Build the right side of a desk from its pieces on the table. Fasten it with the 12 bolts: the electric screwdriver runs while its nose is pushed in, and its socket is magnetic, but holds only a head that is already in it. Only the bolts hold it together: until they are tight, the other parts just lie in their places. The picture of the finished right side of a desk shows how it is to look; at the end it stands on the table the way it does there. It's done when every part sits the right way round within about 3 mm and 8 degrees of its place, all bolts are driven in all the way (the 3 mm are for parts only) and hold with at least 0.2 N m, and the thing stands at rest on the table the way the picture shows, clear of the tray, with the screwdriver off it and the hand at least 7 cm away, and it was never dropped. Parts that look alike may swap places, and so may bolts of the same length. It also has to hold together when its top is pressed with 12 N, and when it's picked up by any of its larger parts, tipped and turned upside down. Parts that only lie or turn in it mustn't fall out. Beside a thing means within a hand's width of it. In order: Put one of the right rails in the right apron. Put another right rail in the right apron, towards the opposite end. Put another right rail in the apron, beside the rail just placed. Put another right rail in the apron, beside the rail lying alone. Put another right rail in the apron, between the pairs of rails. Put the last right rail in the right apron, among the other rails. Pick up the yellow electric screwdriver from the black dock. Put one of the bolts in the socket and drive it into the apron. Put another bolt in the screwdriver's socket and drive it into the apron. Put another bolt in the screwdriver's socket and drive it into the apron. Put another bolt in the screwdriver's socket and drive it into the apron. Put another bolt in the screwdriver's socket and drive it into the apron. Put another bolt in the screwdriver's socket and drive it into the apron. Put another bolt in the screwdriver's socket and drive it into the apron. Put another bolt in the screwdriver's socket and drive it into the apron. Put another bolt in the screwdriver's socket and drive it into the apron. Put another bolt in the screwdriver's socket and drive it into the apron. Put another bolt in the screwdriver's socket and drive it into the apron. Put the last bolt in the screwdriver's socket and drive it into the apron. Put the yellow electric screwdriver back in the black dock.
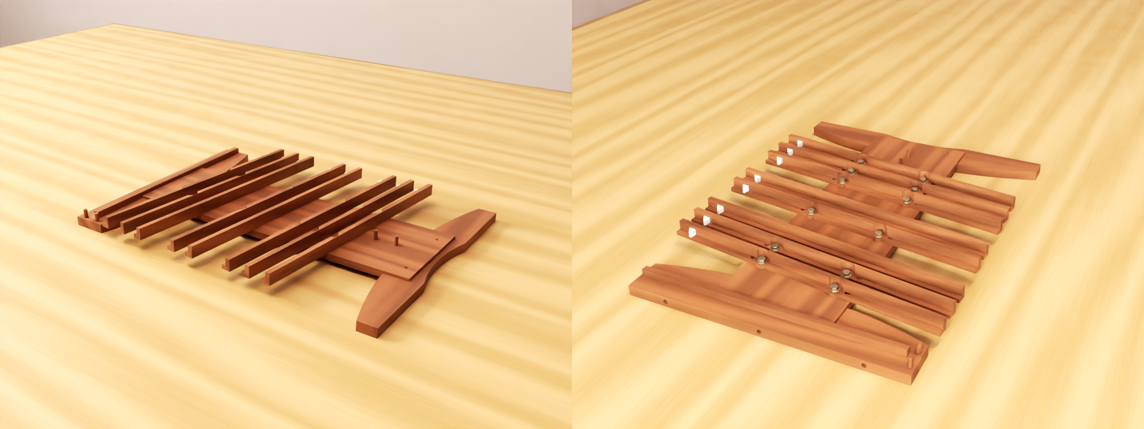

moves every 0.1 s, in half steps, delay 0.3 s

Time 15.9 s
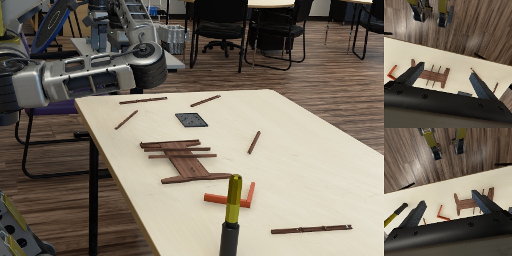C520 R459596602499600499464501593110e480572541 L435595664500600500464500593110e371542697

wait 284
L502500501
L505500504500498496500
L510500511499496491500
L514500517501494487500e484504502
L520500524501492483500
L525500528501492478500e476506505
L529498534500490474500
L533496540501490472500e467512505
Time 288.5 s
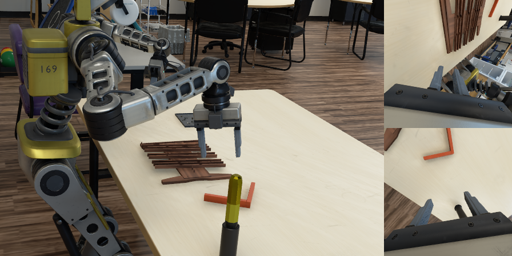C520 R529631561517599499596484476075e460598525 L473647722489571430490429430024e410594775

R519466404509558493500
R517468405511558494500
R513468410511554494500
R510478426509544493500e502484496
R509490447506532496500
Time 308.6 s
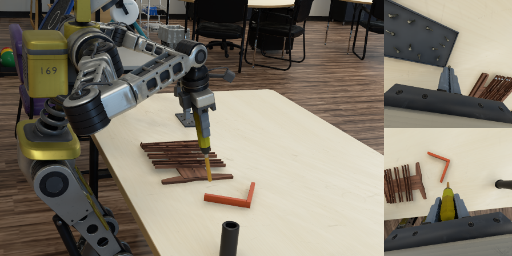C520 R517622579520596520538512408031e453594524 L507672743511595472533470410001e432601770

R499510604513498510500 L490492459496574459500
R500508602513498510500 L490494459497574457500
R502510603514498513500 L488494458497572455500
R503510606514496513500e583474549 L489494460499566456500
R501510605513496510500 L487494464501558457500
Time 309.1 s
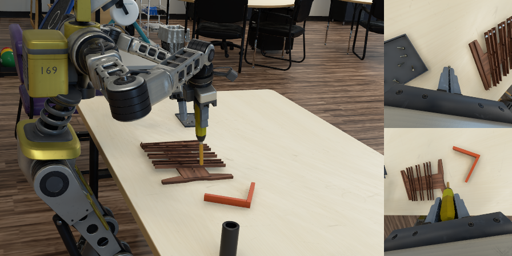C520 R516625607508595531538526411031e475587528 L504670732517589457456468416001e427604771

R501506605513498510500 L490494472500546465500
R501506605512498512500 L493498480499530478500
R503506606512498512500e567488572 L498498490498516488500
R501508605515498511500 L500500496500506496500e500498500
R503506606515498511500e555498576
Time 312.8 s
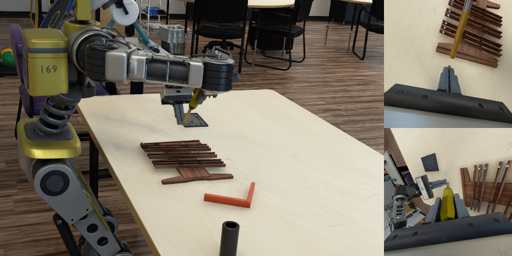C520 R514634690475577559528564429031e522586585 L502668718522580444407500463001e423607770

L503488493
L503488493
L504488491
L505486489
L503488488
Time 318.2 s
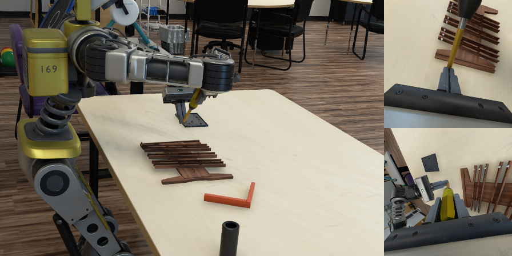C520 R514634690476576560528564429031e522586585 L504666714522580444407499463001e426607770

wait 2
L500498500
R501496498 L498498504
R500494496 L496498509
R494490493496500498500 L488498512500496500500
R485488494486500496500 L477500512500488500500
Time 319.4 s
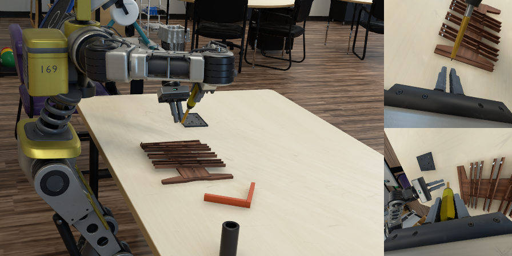C520 R511632688478584550531555422031e522579589 L499666715527580447411500454009e419605772

R444500493457502484500 L465518465495466496500
R459504495471500487500 L477516477495476496500
R477506497485500494500 L489512491
R491506496 L496508498
hold
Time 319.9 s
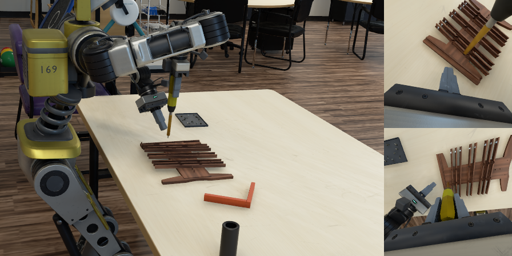C520 R493631686496600507537507407031e516562615 L486670704547578459434500425000e408607772

R500500500 L500502500
R499500502498500499500
hold
R500498500
hold
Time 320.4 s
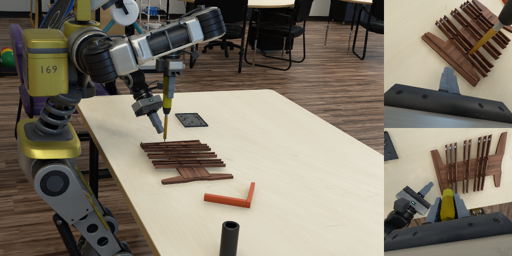C520 R490633685499600500537500407031e515560620 L485672703550577460438500422000e406609772

hold
hold
hold
hold
hold
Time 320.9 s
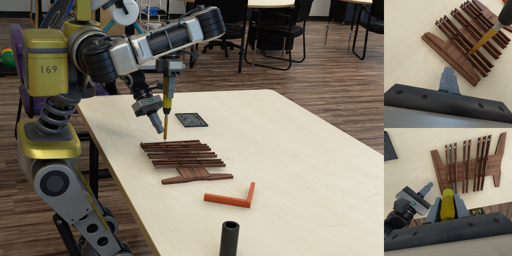C520 R490633685500600499537499407031e514560620 L485672703550577460438500422000e407609772

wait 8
R500500500 L503502497
R502502501 L508502492
R504506500 L520502485
R504512500 L530504476e541520491
R504514502 L536506472
R502512501 L536510472
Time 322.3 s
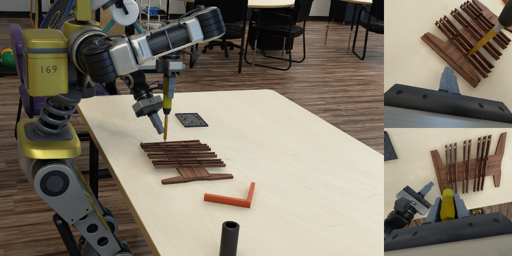C520 R490633685500600499537499407031e515561621 L486672702550577460438500422000e408610771

R500508500 L530510476
R498506499 L517512486
R498504499 L507510494
L501506498
L501504498
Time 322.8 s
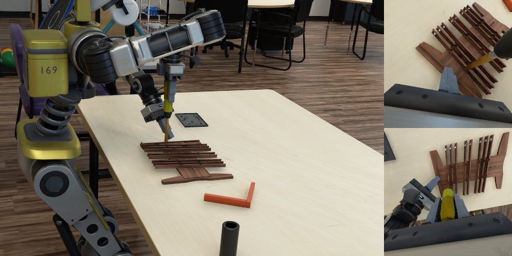C520 R491637685500600499537499407031e515563621 L494675696550577460438500422000e418616768

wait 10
R501500498
R501498498
R501494498
R498492499
hold
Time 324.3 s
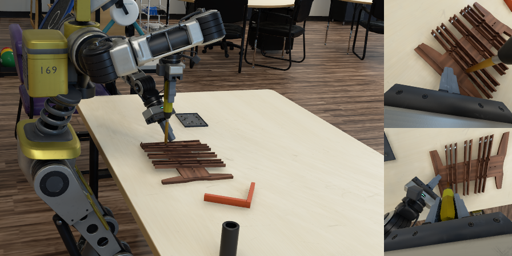C520 R491636685500600499537499407031e515563621 L495676695550577460438500422000e419617768

R499500502
R499504502
R500504500
R502504501
R502504501
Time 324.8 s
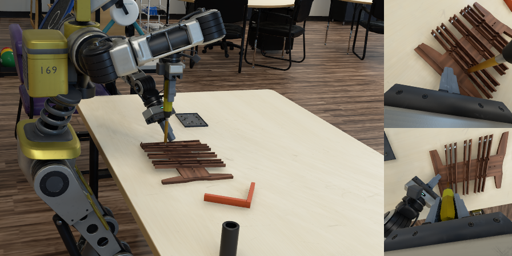C520 R490636685500600499537499407031e515562621 L495676695550577460438500422000e419617768

hold
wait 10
R501502498
R501498498
R503492499
R502486501
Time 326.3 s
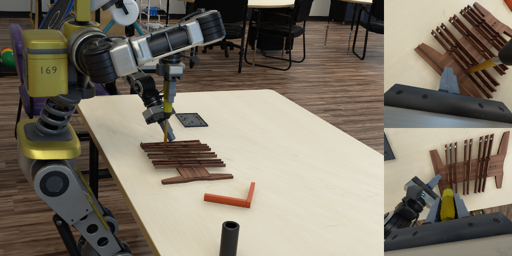C520 R490637685500600499537499407031e515563621 L495676695550577460438500422000e419617768

R502484501
R500486500
hold
hold
hold
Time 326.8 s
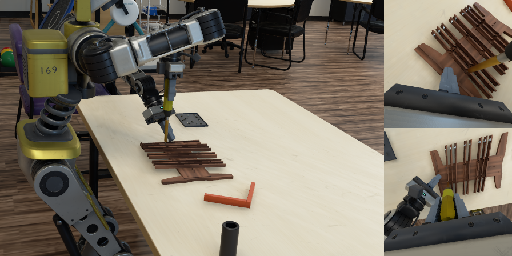C520 R490635685500600499537499407031e515562620 L495676695550577460438500422000e419617768

hold
hold
hold
hold
hold
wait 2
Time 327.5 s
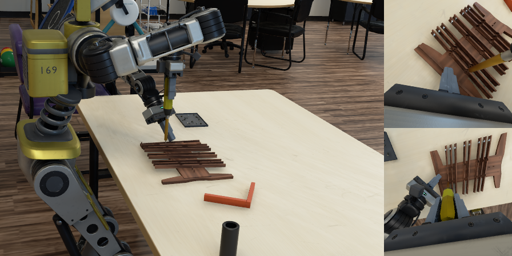C520 R490634685500600499537499407031e515561620 L495676695550577460438500422000e419617768

hold
hold
hold
hold
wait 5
R500500500
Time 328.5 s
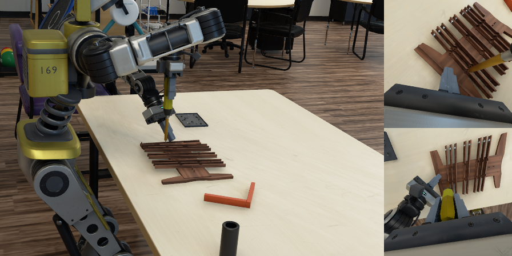C520 R490634685500600499537499407031e515561620 L495676695550577460438500422000e419617768

R500502500
R500506500
R500508500
R500510500
R500510500
R500508500
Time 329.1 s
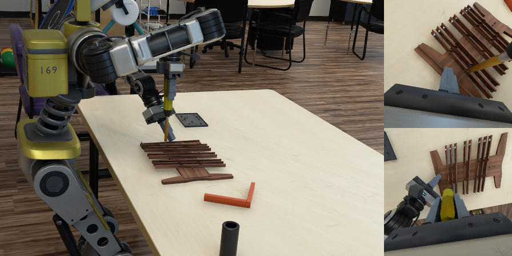C520 R490635685500600499537499407031e515562620 L495676695550577460438500422000e419617768

R500506500
hold
R502506501
hold
hold
hold
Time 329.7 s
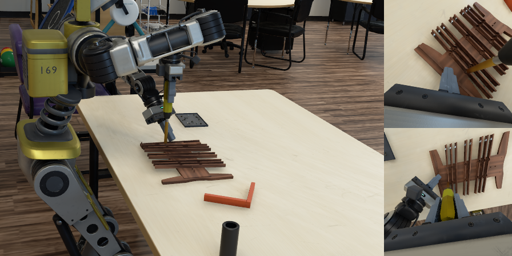C520 R490637685500600499537499407031e515563621 L495676695550577460438500422000e419617768

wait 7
R501502498
R501498498
R500496500
R500494500
R502492501
R502494501
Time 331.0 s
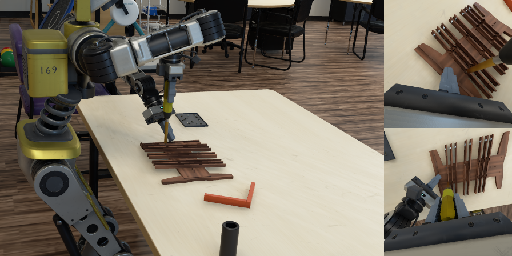C520 R490636685500600499537499407031e515563621 L495676695550577460438500422000e419617768

R499500502
R499504502e498496504
R500506500
R500506500
hold
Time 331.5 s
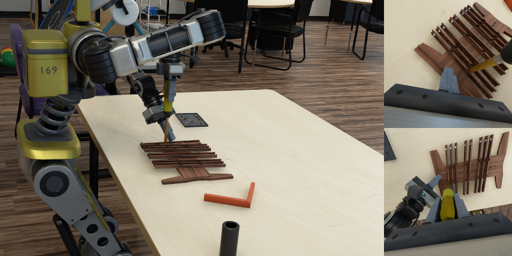C520 R490636685500600499537499407031e515563621 L495676695550577460438500422000e419617768

R502502501
hold
hold
hold
hold
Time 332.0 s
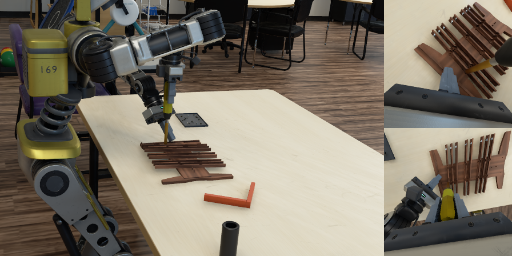C520 R490638685500600499537499407031e515563621 L495676695550577460438500422000e419617768

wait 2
R501500498
R501502498
R500508500
R500510500
R499512497
R501512498
R501512498
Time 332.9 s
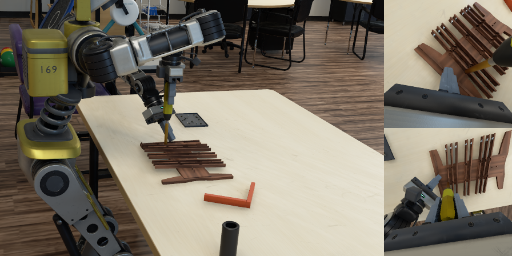C520 R491638685500600499537499407031e515563621 L495676695550577460438500421000e419617768

hold
hold
hold
hold
hold
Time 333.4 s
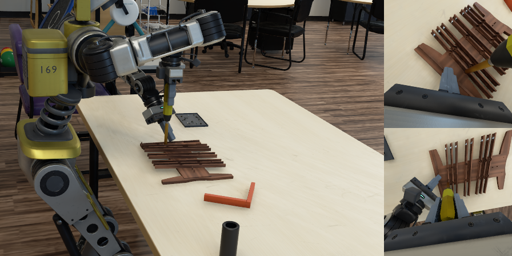C520 R491639685500600499537500407031e515563621 L495676695550577460438500421000e419617768

R500510500
hold
R499510497
hold
R501510498
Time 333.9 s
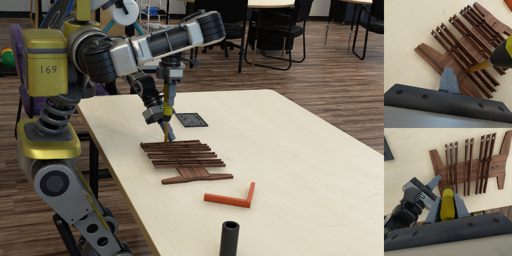C520 R491639685500600499537499407031e515564622 L495676695550577460438500421000e419617768

hold
hold
hold
hold
hold
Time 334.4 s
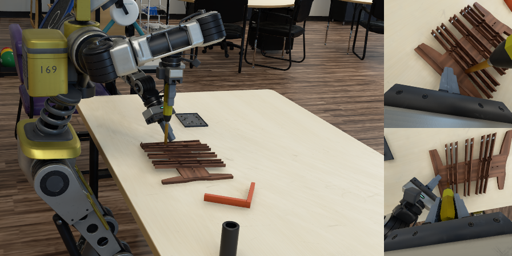C520 R491639685500600499537500407031e515564622 L495676695550577460438500421000e419617768

hold
hold
hold
hold
hold
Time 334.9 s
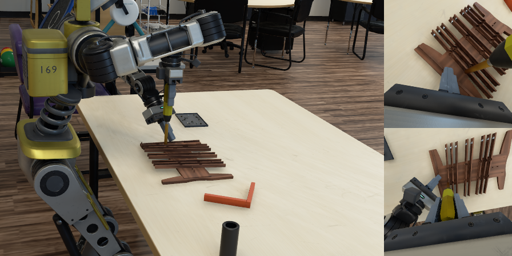C520 R491639685500600499537500407031e515564622 L495676695550577460438500421000e419617768

hold
hold
R498510499
hold
hold
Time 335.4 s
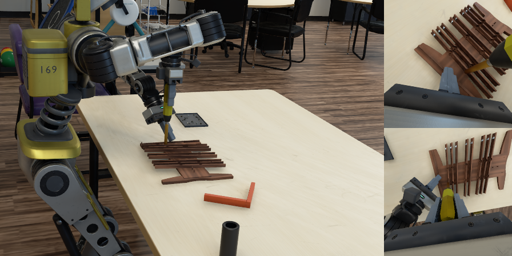C520 R491639685500600499537500407031e515564622 L495676695550577460438500421000e419617768

R500510500
hold
hold
R501510498
hold
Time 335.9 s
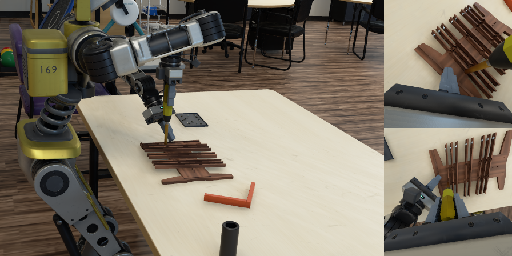C520 R490640685500600499537499407031e515564622 L495676695550577461438500421000e419617768

hold
hold
hold
hold
R499510497
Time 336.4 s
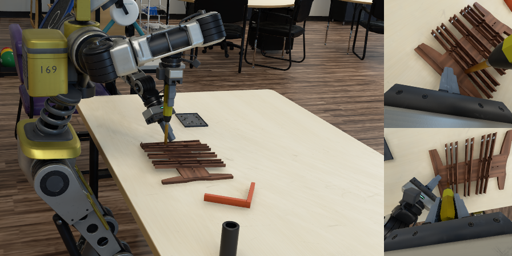C520 R491640685500600499537499407031e515564622 L495676695550577460438500421000e419617768

hold
hold
hold
R500510500
hold
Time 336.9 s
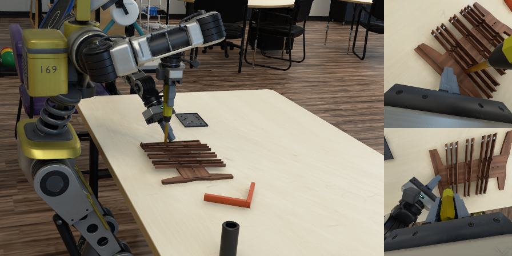C520 R490640685500600500537500407031e515564622 L495676695550577460438500421000e419617768

hold
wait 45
R501506498
R501504498
R499496497
R499488497
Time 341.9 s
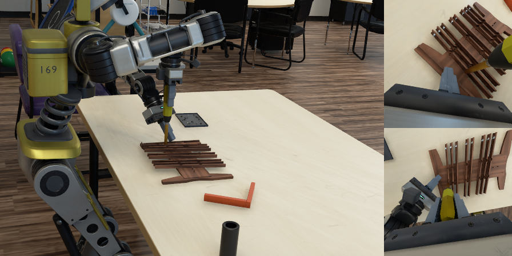C520 R490640685500600499537499407031e515564622 L495676695550577460438500421000e419617768

R499476497
R500460500 L500504500
R500460500 L500502500
R502468501 L500498500
R502478501 L500488504502500501500
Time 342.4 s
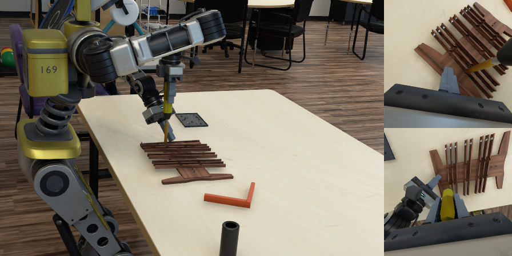C520 R490636685500600499537500407031e515563621 L495676695550577460438500422000e419617768

R499488502 L501476513504504500514
R499494502 L503472534513512501509
L506476557519518502500
L510486578524524504500
L511498596530532506500
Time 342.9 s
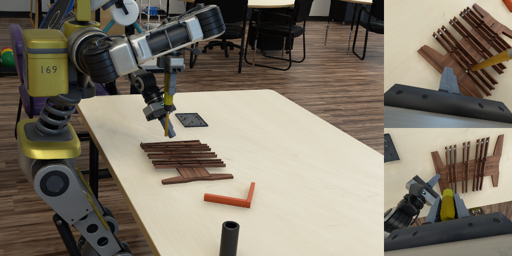C520 R490630685500600499537499407031e514559620 L495672697549578461436502423010e419615768

L512504603533536505500
L512504603533538505500
L510504602531538509500
L510504602530540511500
L509504602528540510500e519480502
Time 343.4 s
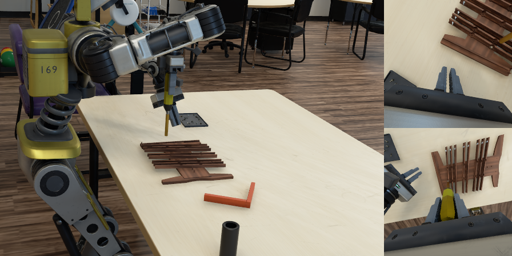C520 R491630685500600499537499407031e514559620 L498670721537588471418516445008e418604772

L509502602526540511500
L511500601525542513500
L514500600524542515500
L511500601522542514500
L509500600520542515500
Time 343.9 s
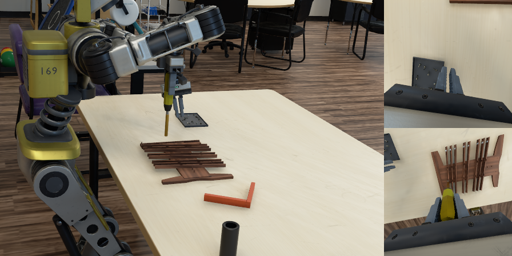C520 R491630685500600499537499407031e514560620 L500671749519597485403516483008e422599773

L508504584516536513500
L505506563512526512500
L504508541508516508500
L502510520506508502500
L501508507
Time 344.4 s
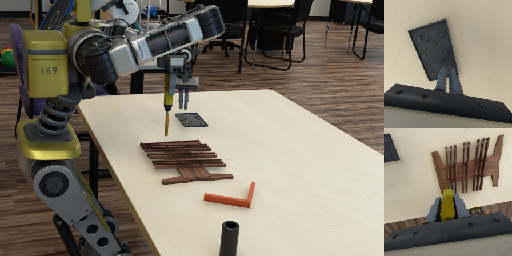C520 R491630685500600499537499407031e514560620 L503671773503600497402503520008e431598771

L499504502502502501500
L500500500
hold
hold
hold
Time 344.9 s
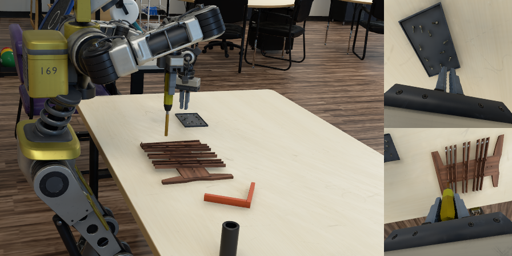C520 R491630685500600499537499407031e514560620 L503673777499600500404499527008e435599769

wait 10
L498504499
L499506497501502498500
L499514493503504499500
L498520488503506499500
L497524486503506499500
L497522488503506497500
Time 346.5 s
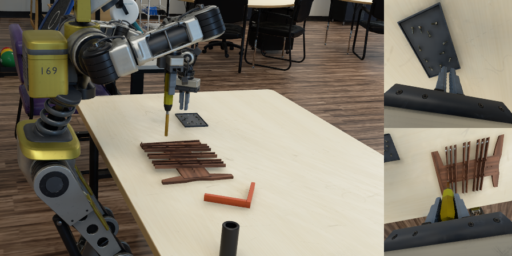C520 R491630685500600499537499407031e514560620 L503674777500600501404500527008e434599769

L499518493
L501512498
L500508500
hold
L498502499500500500492
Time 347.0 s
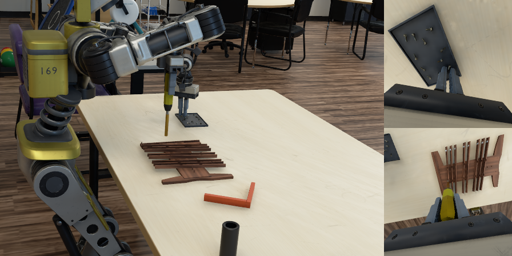C520 R491630685500600499537499407031e514560620 L503679774502600503405501531008e434601769

hold
L500502500
hold
hold
hold
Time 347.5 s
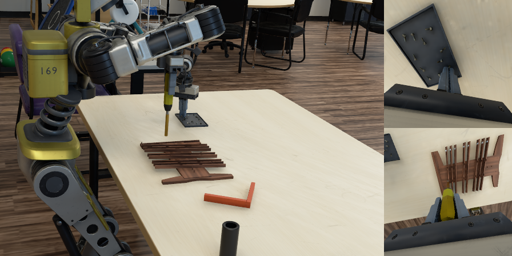C520 R491630685500600499537499407031e514560620 L503680774502600503405501531001e434601769

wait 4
R502498501502500501500
R510500502507500503500 L499496497
R523504503517500507500 L499490493
R545508506535500515500e531532424 L499478482496496498500
R564512512554498521500 L499470467492492499500
R577512513563500525500 L498470443483482495500
R578510512563500525500 L497476420473472493500
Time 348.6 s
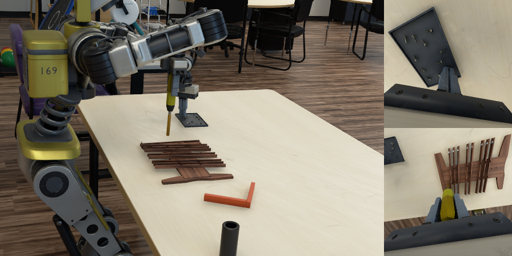C520 R494631686496600509537510407031e516561616 L502679773502600503405501531001e434601769

R566506509550500519500 L497482401462462492500
R544504504534500512500 L496488387455456494500
R523502503517502505500 L495490385451456497500
L495488385450458500500
L495486391453462504500e484512502
